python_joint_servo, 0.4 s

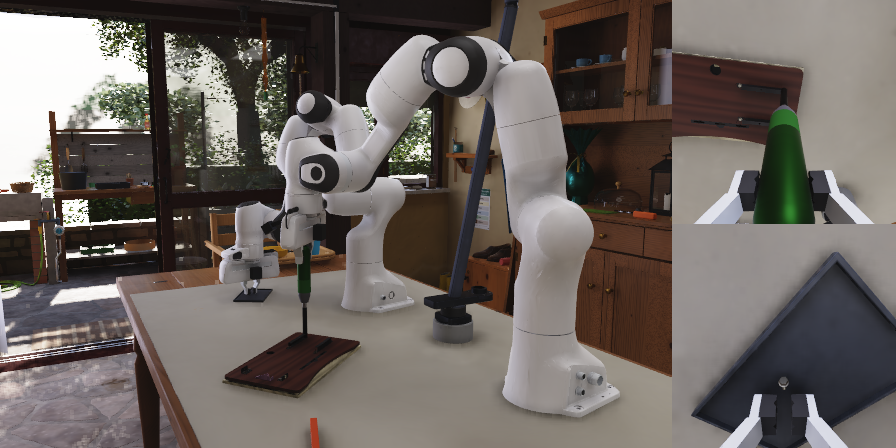R joints -96 28 39 150 -67 19 -94, 340 -620 23, 1 0 -100, -98 -17 -1, 9. L joints 31 12 29 123 -9 46 21, 351 -128 219, 2 -1 -100, -70 -72 0, 33. Camera 863 1145 487, -42 -90 -14, -90 43 -1
right.servo_j([-1.670, 0.486, 0.679, 2.619, -1.171, 0.327, -1.643])
right.gripper.move(0.009)
left.servo_j([0.535, 0.216, 0.511, 2.140, -0.160, 0.797, 0.371])
left.gripper.move(0.033)

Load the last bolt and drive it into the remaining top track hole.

right.servo_j([-1.660, 0.500, 0.664, 2.611, -1.192, 0.327, -1.650])
right.gripper.move(0.010)
left.servo_j([0.534, 0.213, 0.512, 2.142, -0.157, 0.795, 0.369])
left.gripper.move(0.000)
